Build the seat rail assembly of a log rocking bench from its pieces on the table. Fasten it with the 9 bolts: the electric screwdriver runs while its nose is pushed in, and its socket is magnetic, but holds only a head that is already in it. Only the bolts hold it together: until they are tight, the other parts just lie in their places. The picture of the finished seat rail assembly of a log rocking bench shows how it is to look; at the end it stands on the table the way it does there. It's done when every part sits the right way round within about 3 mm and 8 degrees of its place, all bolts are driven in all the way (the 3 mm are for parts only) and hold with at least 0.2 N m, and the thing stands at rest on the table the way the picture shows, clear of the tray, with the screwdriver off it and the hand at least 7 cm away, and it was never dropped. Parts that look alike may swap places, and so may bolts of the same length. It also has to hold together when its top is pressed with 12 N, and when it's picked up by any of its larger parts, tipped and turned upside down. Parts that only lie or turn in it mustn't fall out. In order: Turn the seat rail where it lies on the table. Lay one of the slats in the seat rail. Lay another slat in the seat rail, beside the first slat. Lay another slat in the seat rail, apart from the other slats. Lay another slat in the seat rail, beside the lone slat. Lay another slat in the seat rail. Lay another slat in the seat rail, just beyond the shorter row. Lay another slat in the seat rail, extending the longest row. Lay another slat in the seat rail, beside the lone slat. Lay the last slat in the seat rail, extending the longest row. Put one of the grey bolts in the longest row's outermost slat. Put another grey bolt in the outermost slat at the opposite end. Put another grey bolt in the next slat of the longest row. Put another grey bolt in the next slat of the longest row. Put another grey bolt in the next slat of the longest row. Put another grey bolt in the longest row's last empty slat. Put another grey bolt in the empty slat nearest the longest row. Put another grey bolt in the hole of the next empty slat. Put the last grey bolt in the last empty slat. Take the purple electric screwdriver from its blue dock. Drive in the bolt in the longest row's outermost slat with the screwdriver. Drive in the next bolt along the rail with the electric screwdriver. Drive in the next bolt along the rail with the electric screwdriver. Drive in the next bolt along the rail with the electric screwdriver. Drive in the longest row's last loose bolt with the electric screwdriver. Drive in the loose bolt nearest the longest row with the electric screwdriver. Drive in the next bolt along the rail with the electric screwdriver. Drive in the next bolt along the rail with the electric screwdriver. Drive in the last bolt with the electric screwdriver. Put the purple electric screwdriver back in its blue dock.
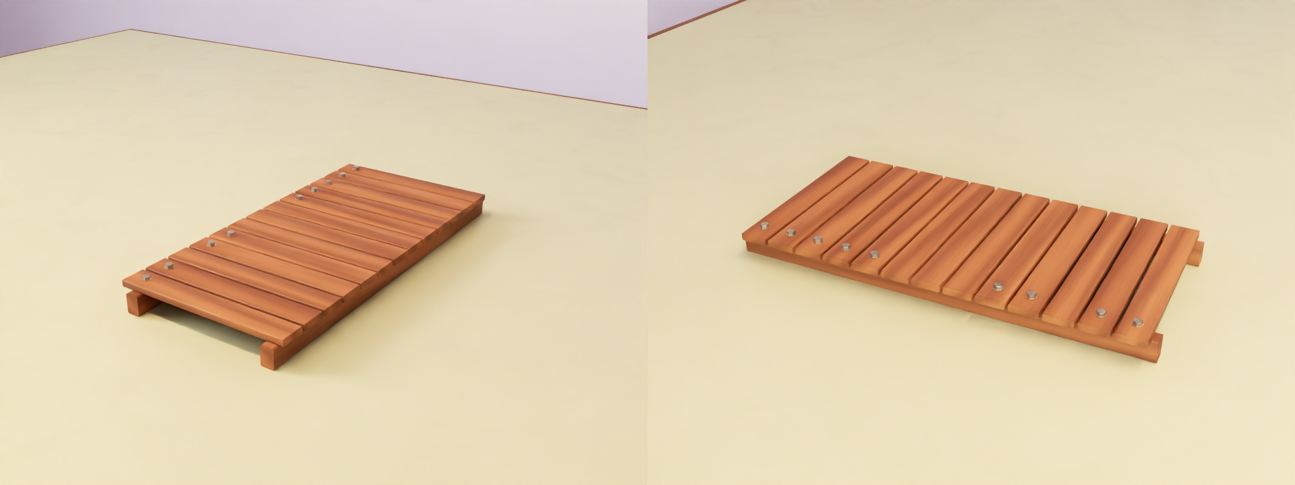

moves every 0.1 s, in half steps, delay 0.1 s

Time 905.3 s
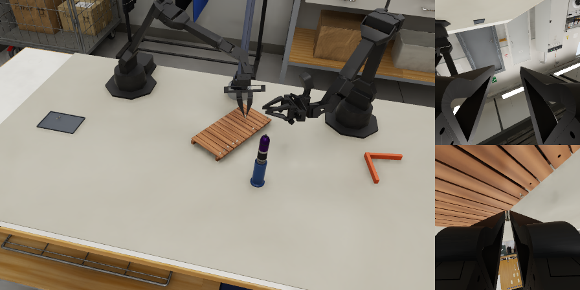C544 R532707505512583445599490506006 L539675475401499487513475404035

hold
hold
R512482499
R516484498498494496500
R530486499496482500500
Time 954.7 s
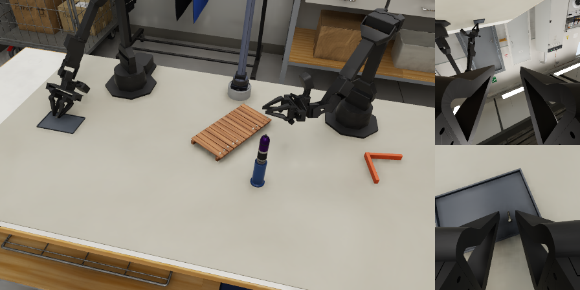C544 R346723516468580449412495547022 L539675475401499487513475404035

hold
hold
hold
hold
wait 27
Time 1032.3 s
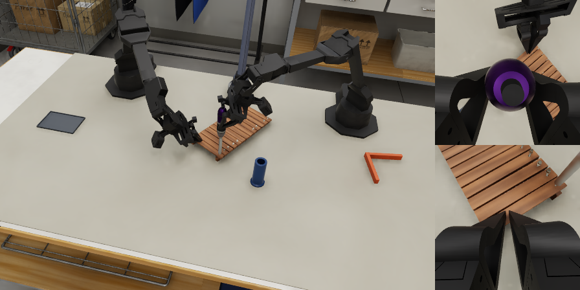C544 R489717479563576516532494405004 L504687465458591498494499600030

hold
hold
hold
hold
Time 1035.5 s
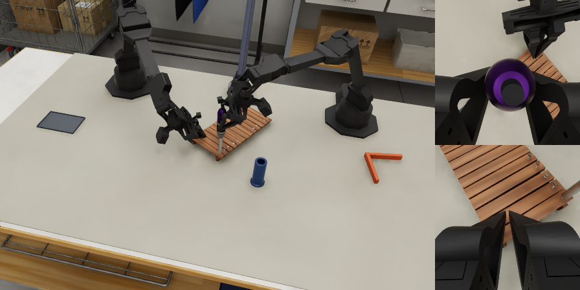C544 R493716483563576516532493406004 L504688465459591498494499600030

R502508500500500500500
R498510502
R496514502500500502500
R494518505502500504500
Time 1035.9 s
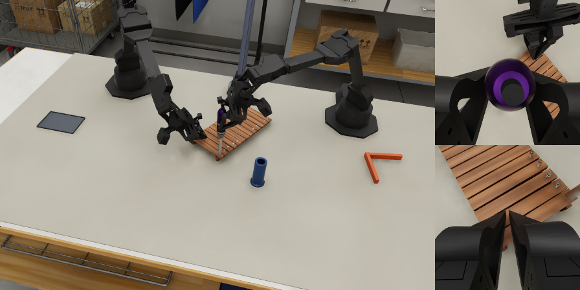C544 R493717484563576516532493406004 L504688465459591498494499600030

R492522505 L500510500
R491524507
R491524507503498506500
hold
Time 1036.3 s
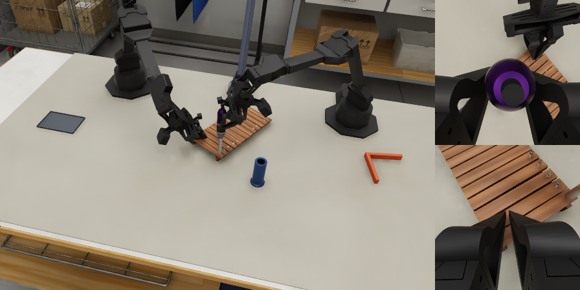C544 R493717484563576516532493405004 L504688465459591498494499600030

L498508500
hold
L498508498
hold
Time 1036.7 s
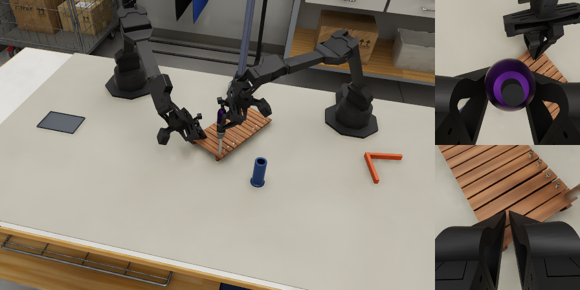C544 R493717484563576516532493405004 L504689465459591498494499600030

hold
hold
L500506498500502498500
hold
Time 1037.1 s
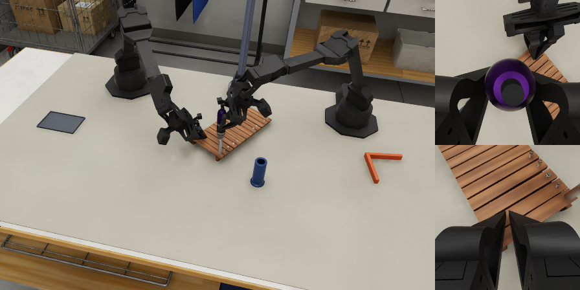C544 R493717484563576516532493405004 L504689465459591498494499600030

L500508498
hold
hold
L500508498500500498500
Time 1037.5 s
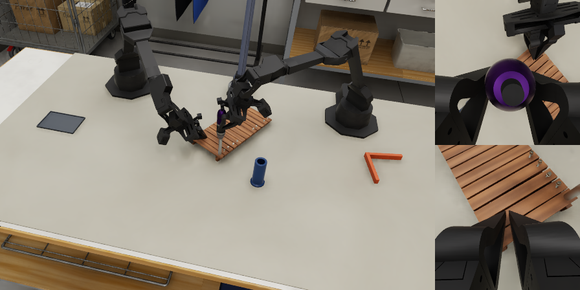C544 R493717484563576516532493405004 L504689465459591499494499600030

hold
L500508500
hold
L500510500
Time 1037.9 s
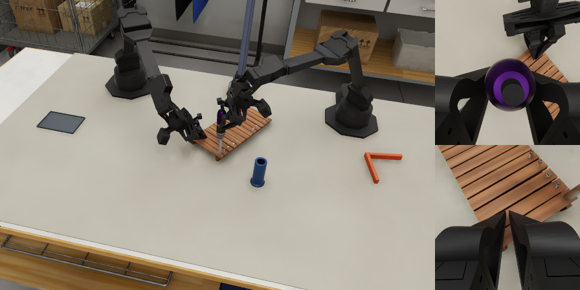C544 R493717484563576516532493405004 L504689464459591499494499600030

hold
L500510498
hold
L500510498500502498500
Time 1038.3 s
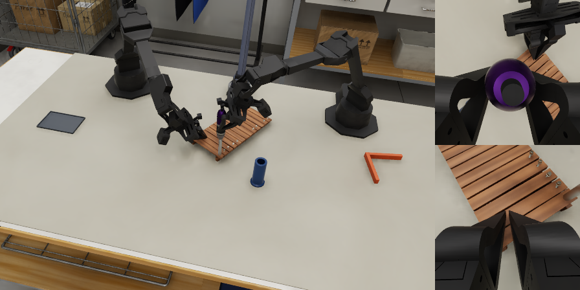C544 R493717484563576516532493405004 L504689464459591498493499600030

L500510500
hold
L500510498
L500512498
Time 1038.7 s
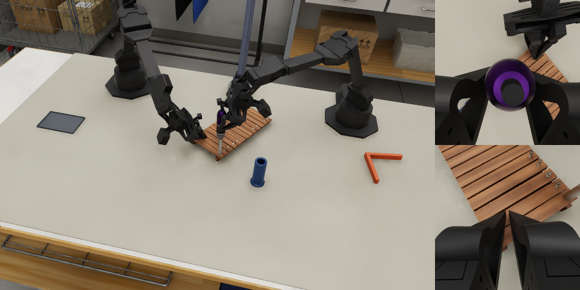C544 R493717484563576516532493405004 L504689464459591499494499600030

hold
hold
L500512500
hold
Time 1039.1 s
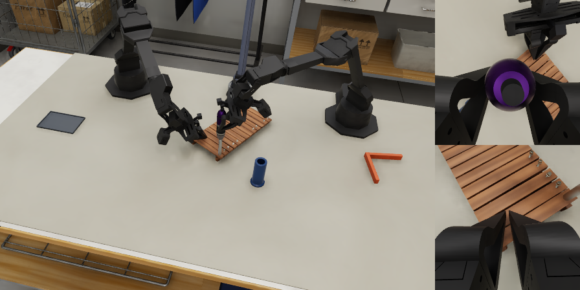C544 R493717484563576516532493405004 L504689464459591499494499600030

L500514500500502496500
hold
hold
hold
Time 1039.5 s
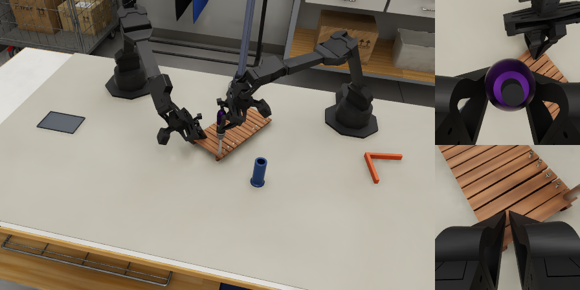C544 R493717484563576516532493405004 L504689464459591499494499600030

hold
hold
hold
hold
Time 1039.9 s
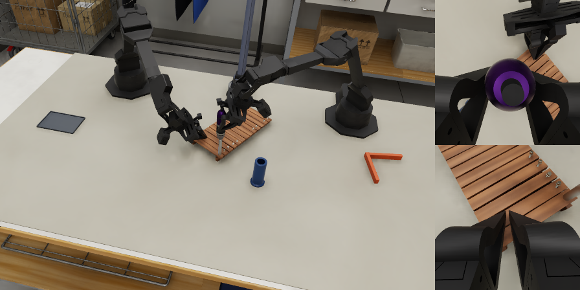C544 R493717484563576516532493405004 L504689464459591499494499600030

hold
hold
hold
hold
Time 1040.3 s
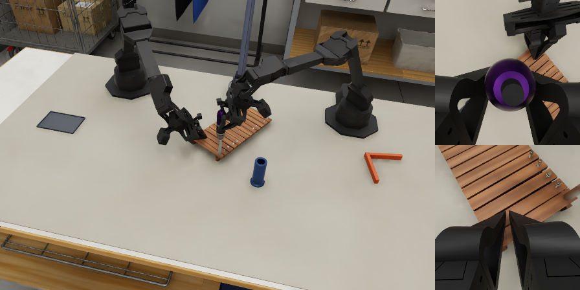C544 R493717484563576516532493405004 L504689464459591499494499600030

hold
hold
hold
hold
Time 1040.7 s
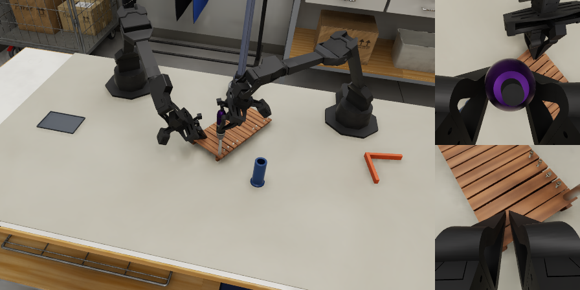C544 R493717484563576516532493405004 L504689464459591499494499600030

hold
hold
hold
hold
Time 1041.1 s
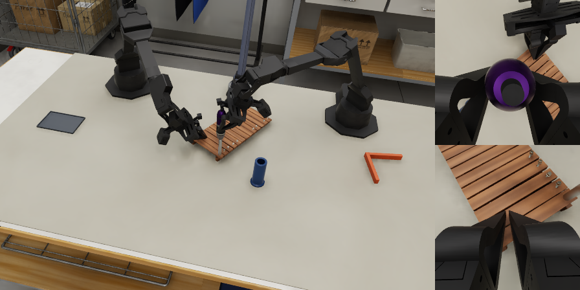C544 R493717484563576516532493405004 L504689464459591499494499600030

hold
hold
hold
hold
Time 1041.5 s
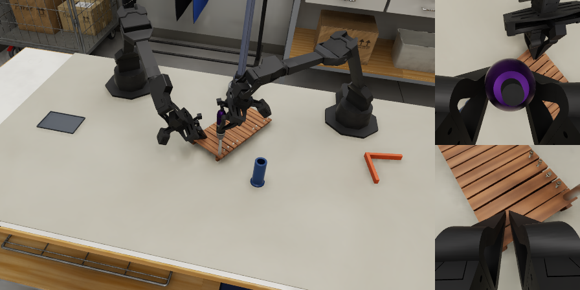C544 R493717484563576516532493405004 L504689464460591499494499600030

hold
hold
hold
hold
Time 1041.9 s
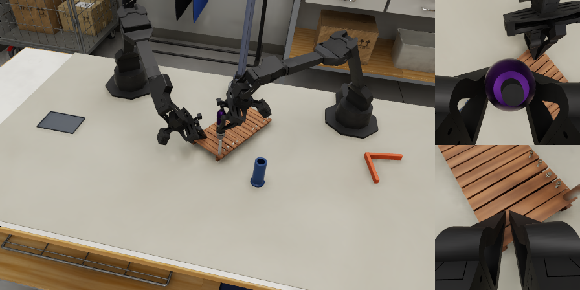C544 R493717484563576516532493405004 L504689464460591499494499600030

hold
hold
hold
hold
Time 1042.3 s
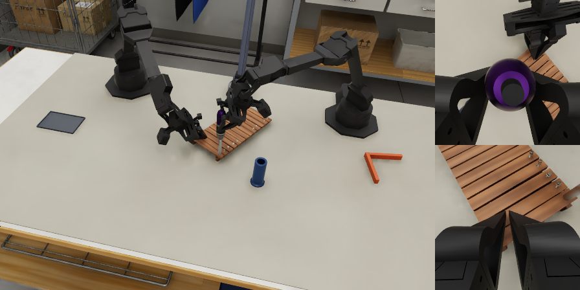C544 R493717484563576516532493405004 L504689464460591499494499600030

hold
hold
hold
hold
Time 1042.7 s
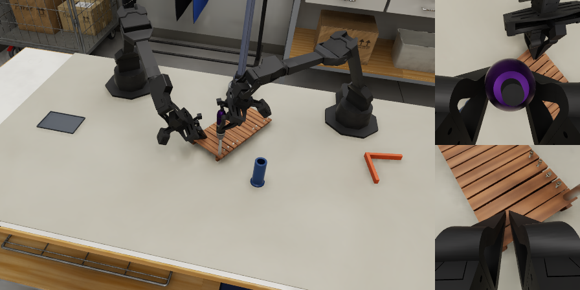C544 R493717484563576516532493405004 L504689464460591499494499600030

hold
hold
hold
hold
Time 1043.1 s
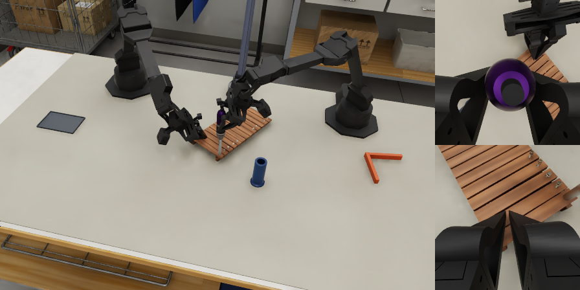C544 R493717484563576516532493405004 L504689464460591499494499600030

hold
hold
hold
hold
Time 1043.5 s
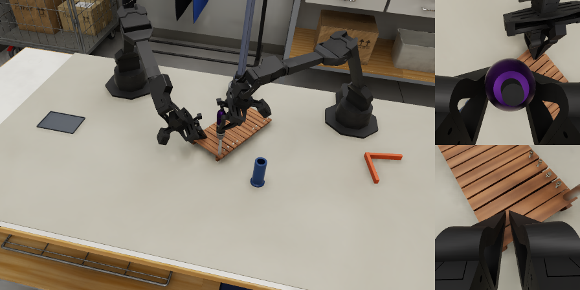C544 R493717484563576516532493405004 L504689464460591499494499600030

hold
hold
hold
hold
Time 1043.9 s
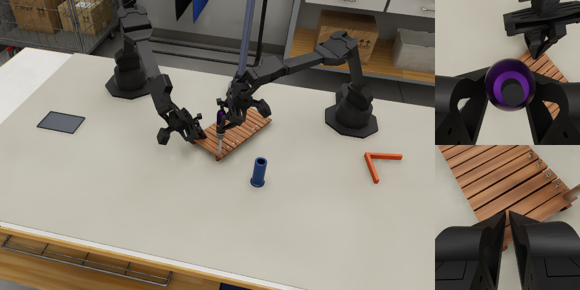C544 R493717484563576516532493405004 L504689464460591499494499600030

hold
hold
hold
hold
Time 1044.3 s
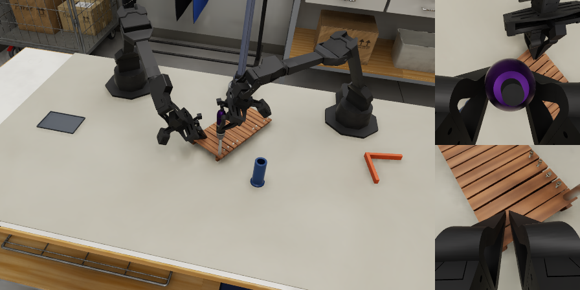C544 R493717484563576516532493405004 L504689464460591499494499600030

hold
L500510500500502498500
L496488498498500502500
L492464497497500506500
